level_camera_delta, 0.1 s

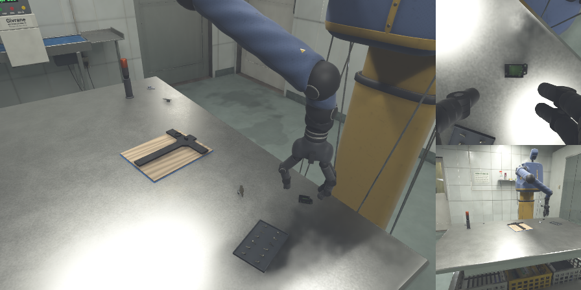R 267 589 682, 0 100 0, 95 0 -31, 79, tips 0 -52 177, 15 50 178, -15 49 178. Base. Camera 669, 0 54 84, 100 0 0

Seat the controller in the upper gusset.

R513500515500480500501t500499500i500501500m500501500 B500500500
